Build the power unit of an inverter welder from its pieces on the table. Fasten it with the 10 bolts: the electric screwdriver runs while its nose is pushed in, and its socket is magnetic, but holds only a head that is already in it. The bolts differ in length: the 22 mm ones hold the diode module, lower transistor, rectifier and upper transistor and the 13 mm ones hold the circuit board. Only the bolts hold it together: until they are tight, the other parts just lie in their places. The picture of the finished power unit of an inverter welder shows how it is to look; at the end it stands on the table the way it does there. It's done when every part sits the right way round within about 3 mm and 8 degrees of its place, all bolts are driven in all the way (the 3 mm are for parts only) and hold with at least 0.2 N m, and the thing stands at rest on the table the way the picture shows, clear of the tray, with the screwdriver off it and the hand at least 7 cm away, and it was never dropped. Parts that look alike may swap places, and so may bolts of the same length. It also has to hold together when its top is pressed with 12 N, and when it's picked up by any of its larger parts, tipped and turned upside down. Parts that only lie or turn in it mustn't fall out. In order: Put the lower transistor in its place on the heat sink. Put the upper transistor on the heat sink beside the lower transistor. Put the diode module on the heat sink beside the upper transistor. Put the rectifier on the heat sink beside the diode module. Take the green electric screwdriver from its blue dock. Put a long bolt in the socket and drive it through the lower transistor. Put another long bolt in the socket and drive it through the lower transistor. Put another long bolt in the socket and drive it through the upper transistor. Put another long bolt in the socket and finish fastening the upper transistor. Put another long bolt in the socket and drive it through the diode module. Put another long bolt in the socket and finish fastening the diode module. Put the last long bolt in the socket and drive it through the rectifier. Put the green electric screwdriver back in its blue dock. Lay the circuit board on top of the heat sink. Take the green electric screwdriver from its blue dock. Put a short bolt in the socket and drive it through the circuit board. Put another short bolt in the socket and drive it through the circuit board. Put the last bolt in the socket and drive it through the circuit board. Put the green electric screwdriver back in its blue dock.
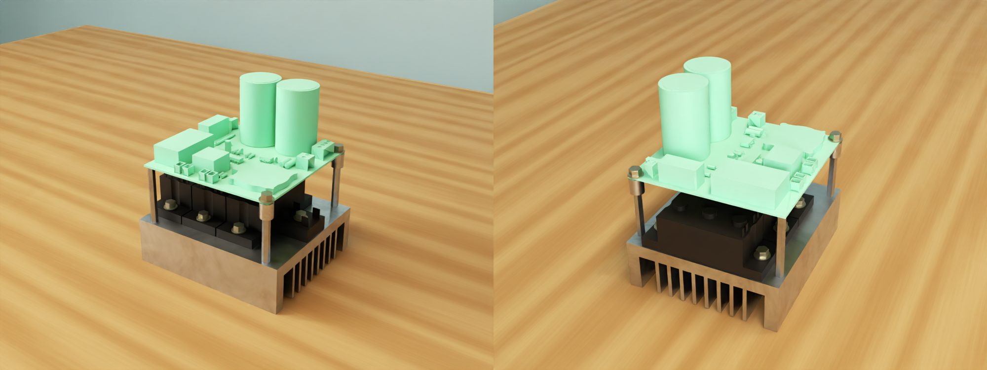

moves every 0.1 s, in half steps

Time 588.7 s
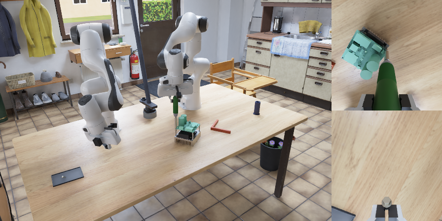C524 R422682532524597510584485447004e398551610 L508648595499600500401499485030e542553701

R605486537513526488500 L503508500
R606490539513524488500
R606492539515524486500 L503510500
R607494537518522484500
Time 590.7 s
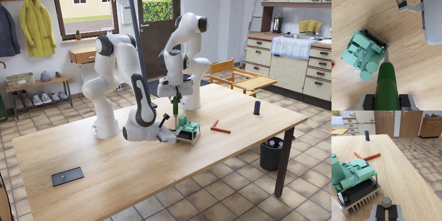C524 R507680563589522539540500408004e432564596 L508649595499600500401499485030e542553701

L502508499
hold
hold
L501510502
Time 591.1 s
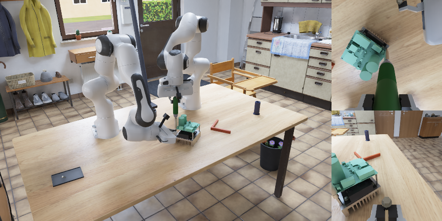C524 R507680563589522539540500408004e432564596 L508649595499600500401499485030e542553701

hold
hold
hold
hold
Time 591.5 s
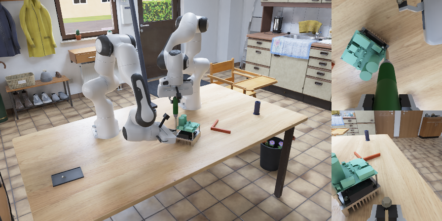C524 R507680563589522539540500408004e432564596 L508650595499600500401499485030e542553701

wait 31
L501506502
L501502502
L501492502
L501476502
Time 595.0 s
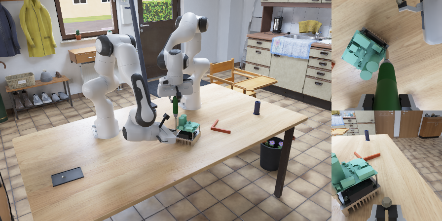C524 R507680563589522539540500408004e432564596 L508649595499600500401499485030e542553702

L502458499
L500436493
L499426481
L498418457
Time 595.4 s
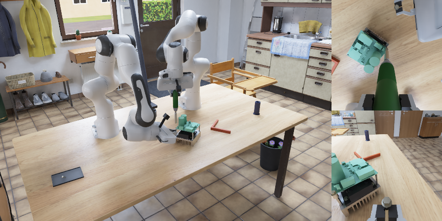C524 R507680563589522539540500408004e432564596 L508639594500600500401500485030e541552704

L499420431
L496434411
L496454401
L496480401
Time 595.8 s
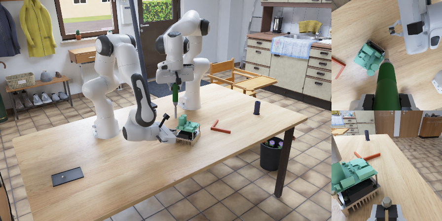C524 R507680563589522539540500408004e432564596 L507623576500600500401500485030e543558690

L498502414
L498524444
L499534471
L497532490
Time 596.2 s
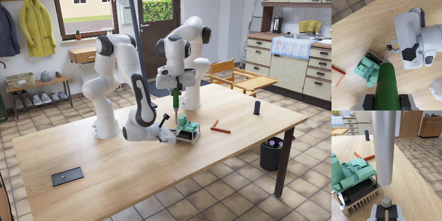C524 R507680563589522539540500408004e432564596 L507627563500600501401500485030e544566677

L497522500
L498508501
R500498500
hold
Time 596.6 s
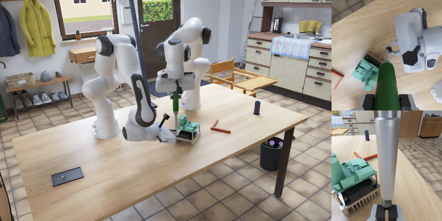C524 R507680563589522539540500408004e432564596 L507630563500600500401500485030e544566677

hold
hold
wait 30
R500496500
R499488498
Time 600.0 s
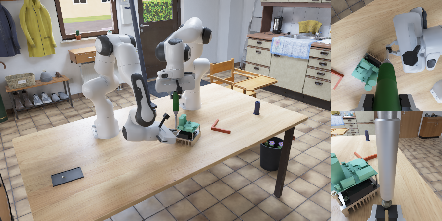C524 R507679563589522539540500408004e431564596 L507630563500600500401500485030e544566677

R499484498
R500486497
R502488499
R503488500
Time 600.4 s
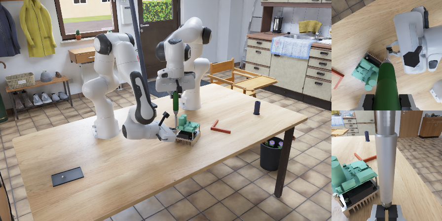C524 R507677563589523539540500408004e430562597 L507629563500600500401500485030e544566677

R501488502
R501486502
R501488502
R500492500
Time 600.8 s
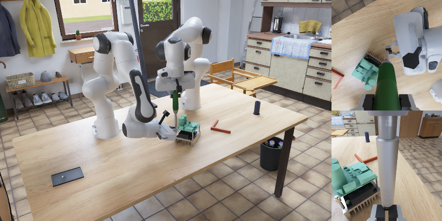C524 R507675563589523539540500408004e428561598 L507628563499600499401499485030e544566677

hold
R499496498
R502498499
hold
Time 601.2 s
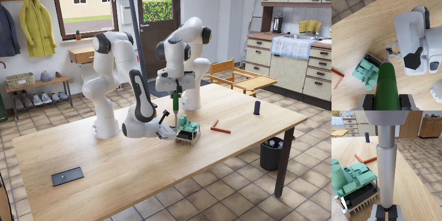C524 R507675563589522539540500408004e428561598 L507629563500600500401500485030e544566677

hold
R500498503
hold
R498498501
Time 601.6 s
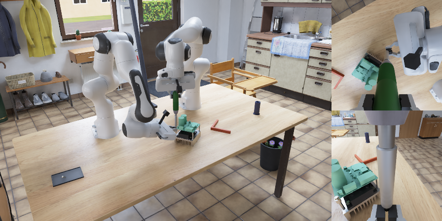C524 R507675563590522539540500408004e428561598 L507629563500600500401500485030e544566677

hold
R500502500
R500504500
R500506500
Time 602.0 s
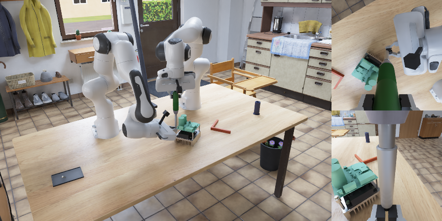C524 R507675563589522539540500408004e429562598 L507629563500600500401499485030e544566677

hold
R500502500
hold
hold
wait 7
